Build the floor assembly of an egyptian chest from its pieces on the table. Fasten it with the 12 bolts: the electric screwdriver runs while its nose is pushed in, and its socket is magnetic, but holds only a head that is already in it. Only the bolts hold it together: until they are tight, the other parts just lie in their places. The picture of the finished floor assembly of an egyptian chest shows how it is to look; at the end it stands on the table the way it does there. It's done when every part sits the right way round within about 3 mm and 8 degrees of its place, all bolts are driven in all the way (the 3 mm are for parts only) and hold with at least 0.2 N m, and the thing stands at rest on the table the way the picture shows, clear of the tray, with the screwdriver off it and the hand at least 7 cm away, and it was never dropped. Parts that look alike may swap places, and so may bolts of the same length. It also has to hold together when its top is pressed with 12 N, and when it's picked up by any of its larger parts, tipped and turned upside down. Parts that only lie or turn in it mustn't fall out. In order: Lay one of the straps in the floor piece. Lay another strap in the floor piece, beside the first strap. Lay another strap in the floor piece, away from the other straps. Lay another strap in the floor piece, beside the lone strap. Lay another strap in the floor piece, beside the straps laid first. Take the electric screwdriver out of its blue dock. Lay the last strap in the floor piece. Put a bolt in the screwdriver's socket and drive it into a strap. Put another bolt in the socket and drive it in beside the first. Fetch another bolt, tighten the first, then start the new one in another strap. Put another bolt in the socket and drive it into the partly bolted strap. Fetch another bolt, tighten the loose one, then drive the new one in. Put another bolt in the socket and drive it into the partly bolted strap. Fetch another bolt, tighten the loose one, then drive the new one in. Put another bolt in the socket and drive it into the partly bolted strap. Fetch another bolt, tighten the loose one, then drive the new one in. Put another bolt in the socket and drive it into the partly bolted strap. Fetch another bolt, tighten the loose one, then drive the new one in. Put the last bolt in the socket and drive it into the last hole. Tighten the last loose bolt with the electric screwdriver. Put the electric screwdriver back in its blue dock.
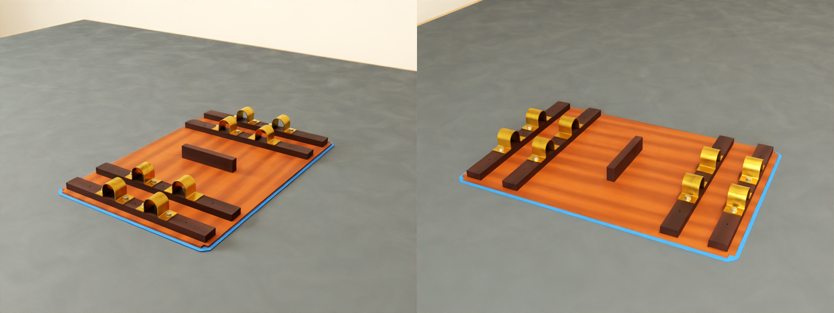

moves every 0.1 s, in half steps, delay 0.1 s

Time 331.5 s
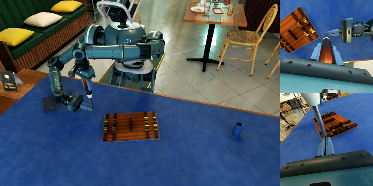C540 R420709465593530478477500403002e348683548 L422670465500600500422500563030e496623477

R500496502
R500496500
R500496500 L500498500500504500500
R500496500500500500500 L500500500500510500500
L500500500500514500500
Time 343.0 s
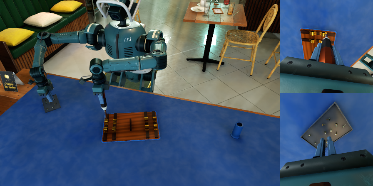C540 R347718496509600500500500600009e334647569 L441685455501600499509501600030e515633470

R500510500
R500506500500500500500
hold
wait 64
L500500500
L500502498
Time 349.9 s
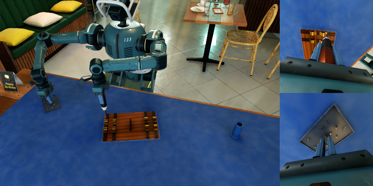C540 R347720496508600500502500600009e334648569 L441685455501600499509501600030e515633470

L500502498
L500502498
L500502500
L502502500
L502502500
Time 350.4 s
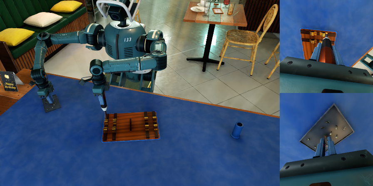C540 R347720496508600500502500600009e334648569 L441686454501600499509501600030e515633470

L500502500
L498502500
L500502500
L500502500
L500502500
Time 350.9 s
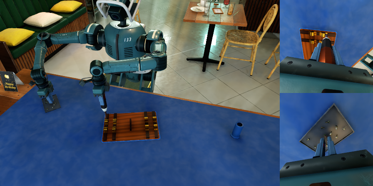C540 R347720496508600500502500600009e334648569 L441687454501600499509500600030e515634470

L500498500
hold
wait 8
R500500500500506500500
R500500498500512500500
R500500498500516500500
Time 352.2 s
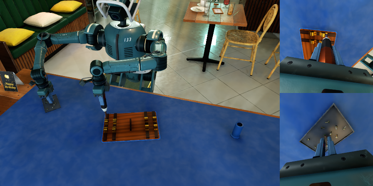C540 R347720496508600500504500600009e334648569 L441687454500600499509501600030e515634470

R500500498500514500500
R500502500500508500500
R500504500
R500508500
R500508500
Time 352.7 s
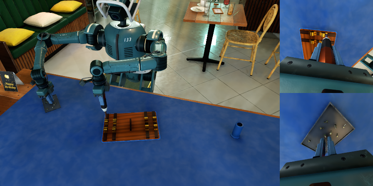C540 R347721496507600499514500599009e334648568 L441687454500600499509501600030e515634470

R500506500
R500506500
hold
hold
R500500500500500500491
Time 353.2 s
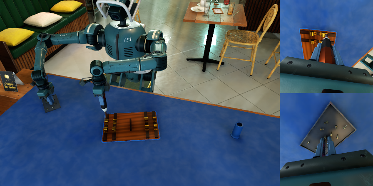C540 R347723496507600499514500599009e334648568 L441687454500600499509501600030e515634470

hold
hold
hold
hold
hold
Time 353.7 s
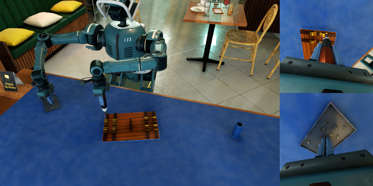C540 R347723496507600499514500599002e334648568 L441687454500600499509501600030e515634470

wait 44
R500494500 L500502500
R502486500500498500500 L500504500
R507476497498494498500 L500508502
R514472493497482493500 L500510500
R525474487493464486500
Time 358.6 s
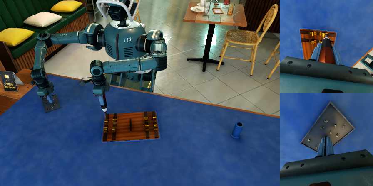C540 R348720495508600499512500599002e334648569 L441687454501600499509501600030e515634470

R539482479488446481500 L500508500
R552490474481430476500
R561496470473422474500
R563498470467420473500
R563498470461418474500e503514484
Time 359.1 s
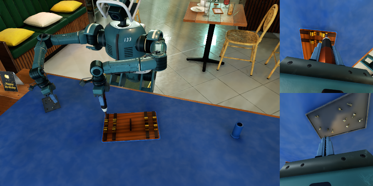C540 R359715490529596494460518590002e334649567 L441688454501600499509501600030e515634470

R563498470456420477500 L500508500
R563496470451424478500 L500506500
R561496470448428477500 L500504500
R561494470441430478500 L500500500
R561494472437434481500
